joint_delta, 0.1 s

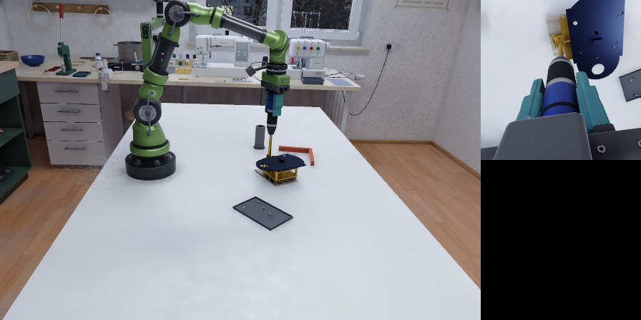R joints -8 14 -10 93 -22 86 -54, 407 -3 224, 0 0 -100, 44 -90 0, 35. Camera 222 -1189 571, 7 91 -41, 100 -5 4

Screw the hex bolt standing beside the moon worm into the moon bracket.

R500500500501501498501465
